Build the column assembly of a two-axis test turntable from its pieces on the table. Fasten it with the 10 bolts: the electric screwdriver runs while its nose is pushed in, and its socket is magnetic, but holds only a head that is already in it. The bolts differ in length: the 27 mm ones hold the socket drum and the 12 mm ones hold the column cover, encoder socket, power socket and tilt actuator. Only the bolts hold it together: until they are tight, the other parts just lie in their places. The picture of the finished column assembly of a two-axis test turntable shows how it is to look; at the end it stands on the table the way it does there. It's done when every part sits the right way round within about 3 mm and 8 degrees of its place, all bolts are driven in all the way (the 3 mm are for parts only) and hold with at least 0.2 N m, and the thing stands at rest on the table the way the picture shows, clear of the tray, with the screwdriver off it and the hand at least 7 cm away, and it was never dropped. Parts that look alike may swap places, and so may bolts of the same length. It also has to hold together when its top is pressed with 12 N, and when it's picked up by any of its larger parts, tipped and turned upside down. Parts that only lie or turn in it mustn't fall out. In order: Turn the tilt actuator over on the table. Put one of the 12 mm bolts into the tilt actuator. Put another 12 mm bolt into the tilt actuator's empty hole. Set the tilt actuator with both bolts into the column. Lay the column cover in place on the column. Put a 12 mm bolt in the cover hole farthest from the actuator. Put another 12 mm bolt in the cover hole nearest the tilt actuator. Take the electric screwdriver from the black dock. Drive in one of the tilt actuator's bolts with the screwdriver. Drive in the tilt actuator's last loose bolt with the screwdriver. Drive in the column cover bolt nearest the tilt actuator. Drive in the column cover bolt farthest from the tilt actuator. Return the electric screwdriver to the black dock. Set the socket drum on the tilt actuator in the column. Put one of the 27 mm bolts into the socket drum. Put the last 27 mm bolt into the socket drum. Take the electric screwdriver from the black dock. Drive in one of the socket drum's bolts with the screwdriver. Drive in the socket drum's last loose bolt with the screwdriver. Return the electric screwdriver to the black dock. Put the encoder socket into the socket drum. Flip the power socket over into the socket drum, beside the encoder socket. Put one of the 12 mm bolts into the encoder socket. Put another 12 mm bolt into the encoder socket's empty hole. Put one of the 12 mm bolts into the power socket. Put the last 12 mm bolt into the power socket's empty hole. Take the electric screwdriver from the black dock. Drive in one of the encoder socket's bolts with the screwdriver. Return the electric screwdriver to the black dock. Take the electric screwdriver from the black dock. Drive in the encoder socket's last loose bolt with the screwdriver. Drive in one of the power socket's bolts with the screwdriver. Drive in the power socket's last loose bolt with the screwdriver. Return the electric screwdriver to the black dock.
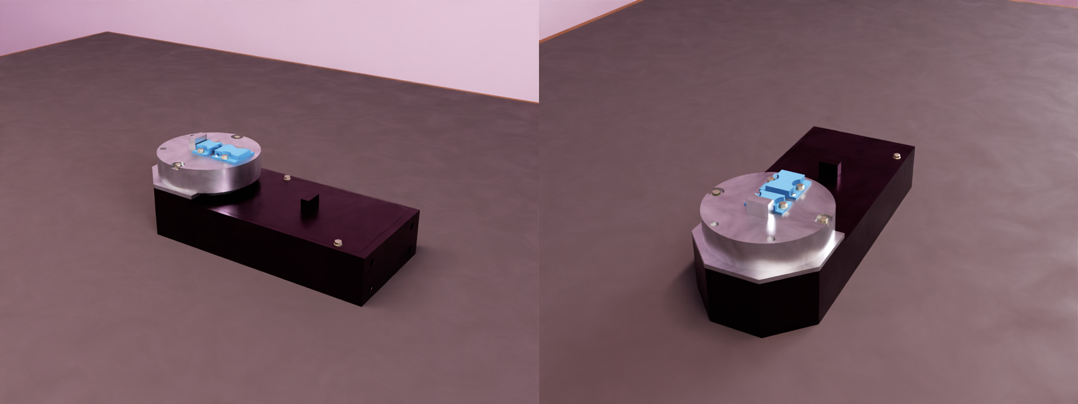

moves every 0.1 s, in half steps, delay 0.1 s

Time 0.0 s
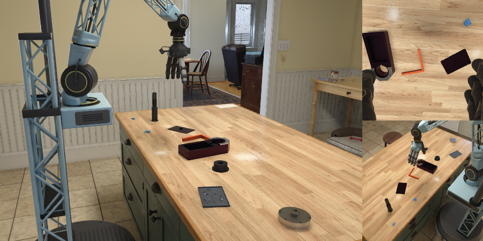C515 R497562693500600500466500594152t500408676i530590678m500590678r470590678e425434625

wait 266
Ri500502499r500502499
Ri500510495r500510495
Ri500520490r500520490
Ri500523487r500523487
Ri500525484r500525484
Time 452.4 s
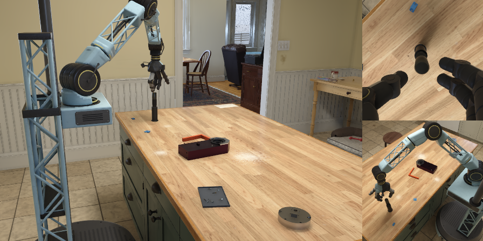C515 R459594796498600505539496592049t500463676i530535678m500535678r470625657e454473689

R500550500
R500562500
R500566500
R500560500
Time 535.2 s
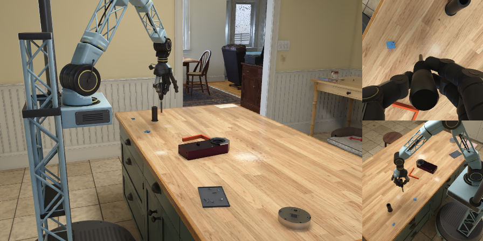C515 R472592753499600505560496580016t500477675i530512677m500517678r470595676e437448667

R473490597500484500500
R468492597500484500500
R466492596503484501500
R467492595503484501500
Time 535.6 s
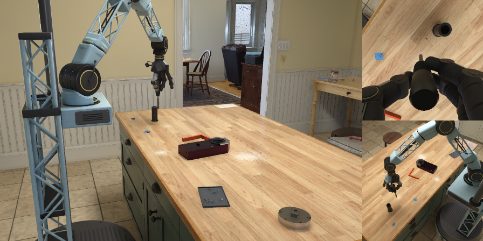C515 R466590774498600504550497586016t500477675i530512677m500517678r470595676e438455679

R474490587502486499500
R477492577502486499500
R483494560502490499500
R489494540502494499500
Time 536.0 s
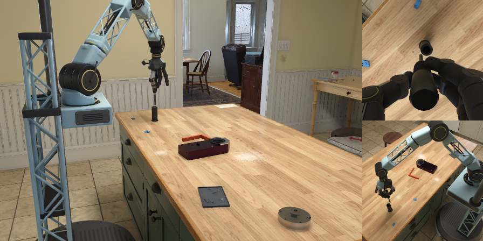C515 R460589792498600505541496591016t500477675i530512677m500517678r470595676e438462689

R494496520
R498496508
hold
R500498500501498502500
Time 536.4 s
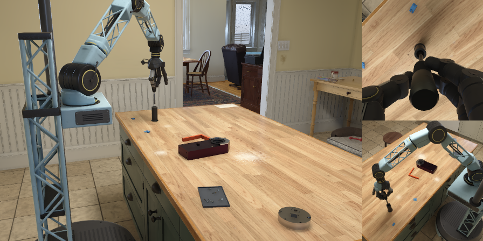C515 R459589796499600505539496592016t500477675i530512677m500517678r470595676e437465693

R499498498m500483493
R501498497500500500500
hold
hold
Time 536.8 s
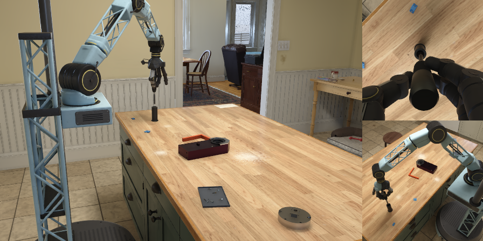C515 R459589796498600505539496592016t500477675i530512677m500517678r470595676e438465693

hold
Ri500485493
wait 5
R500500500
R500508500
R499518498
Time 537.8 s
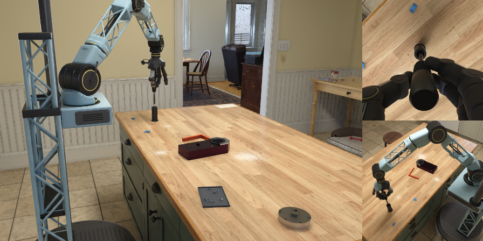C515 R459589796498600505539496592016t500477675i530512677m500517678r470595676e438465693

R501530497
R501540497
R502552499501500502500
R501558497
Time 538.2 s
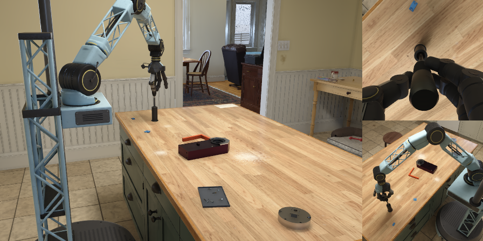C515 R459596796498600505539496592016t500477675i530512677m500517678r470595676e439468695

R501562497
R501556497
R501550497
R500538500
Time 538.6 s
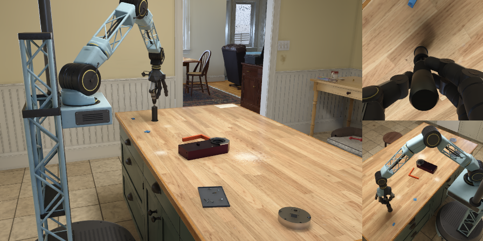C515 R460609796497600505539496592016t500477675i530512677m500517678r470595676e441473699

R498526501
R498514501500500500500
hold
hold
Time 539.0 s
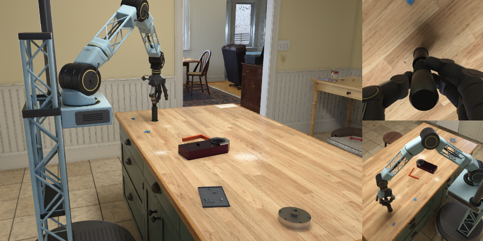C515 R460615796497600505539497592016t500477675i530512677m500517678r470595676e442476701

hold
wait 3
R499502498
R499504498
R498504501
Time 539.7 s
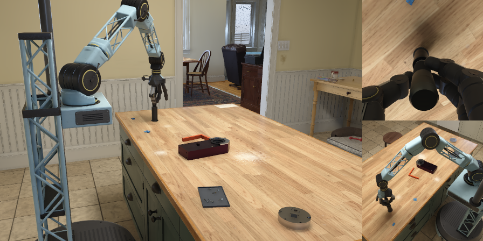C515 R459615796497600505539496592016t500477675i530512677m500517678r470595676e442476702

R500504500
R500506500
R500498500
hold
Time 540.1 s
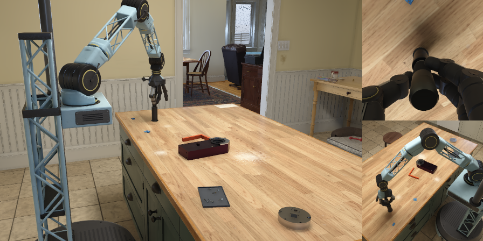C515 R460616796497600505539496592016t500477675i530512677m500517678r470595676e442477702

R499496498
hold
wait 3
R500500500t500516494i500488495m500486495
Rt500506498i500495498m500495498
